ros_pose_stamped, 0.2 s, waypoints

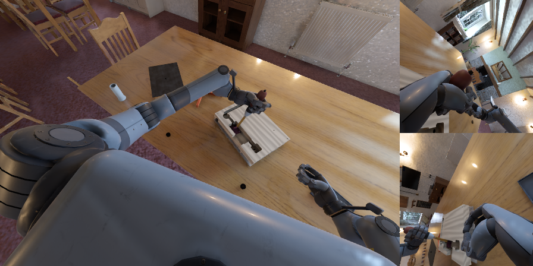R 361 -286 122, 36 93 1, 77 -29 -57, 0, tips 18 39 107, 24 50 109, 6 43 72, -13 41 64. L 498 -100 217, -75 -65 8, -61 74 27, 0, tips 39 -59 104, 24 -36 71, 6 -35 70, -12 -32 64. Base. Head 21 62. Camera 110 22 647, 44 17 -88, 36 -93 0
right_pose: {position: {x: 0.3606, y: -0.2856, z: 0.1219}, orientation: {x: -0.671, y: -0.210, z: -0.439, w: 0.559}}
right_gripper: {position: 0.0000}
right_thumb: {thumb_x: 0.0176, thumb_y: 0.0392, thumb_z: 0.1074}
right_index: {index_x: 0.0242, index_y: 0.0500, index_z: 0.1087}
right_middle: {middle_x: 0.0056, middle_y: 0.0435, middle_z: 0.0724}
right_ring: {ring_x: -0.0132, ring_y: 0.0406, ring_z: 0.0642}
left_pose: {position: {x: 0.4979, y: -0.1005, z: 0.2172}, orientation: {x: 0.319, y: -0.597, z: 0.162, w: 0.718}}
left_gripper: {position: 0.0000}
left_thumb: {thumb_x: 0.0386, thumb_y: -0.0594, thumb_z: 0.1040}
left_index: {index_x: 0.0240, index_y: -0.0365, index_z: 0.0710}
left_middle: {middle_x: 0.0056, middle_y: -0.0354, middle_z: 0.0702}
left_ring: {ring_x: -0.0124, ring_y: -0.0316, ring_z: 0.0645}
base: {forward: 0.0000, left: 0.0000, turn_left: 0.000}
head: {pan: 0.366, tilt: 1.086}

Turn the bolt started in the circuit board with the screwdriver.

right_pose: {position: {x: 0.3607, y: -0.2854, z: 0.1219}, orientation: {x: -0.672, y: -0.210, z: -0.439, w: 0.559}}
right_thumb: {thumb_x: 0.0178, thumb_y: 0.0396, thumb_z: 0.1072}
right_index: {index_x: 0.0242, index_y: 0.0496, index_z: 0.1084}
right_middle: {middle_x: 0.0056, middle_y: 0.0435, middle_z: 0.0718}
right_ring: {ring_x: -0.0132, ring_y: 0.0406, ring_z: 0.0643}
left_pose: {position: {x: 0.4979, y: -0.0998, z: 0.2164}, orientation: {x: 0.319, y: -0.595, z: 0.163, w: 0.719}}
left_thumb: {thumb_x: 0.0365, thumb_y: -0.0644, thumb_z: 0.1019}
left_index: {index_x: 0.0230, index_y: -0.0435, index_z: 0.0560}
left_middle: {middle_x: 0.0076, middle_y: -0.0454, middle_z: 0.0563}
left_ring: {ring_x: -0.0124, ring_y: -0.0436, ring_z: 0.0535}
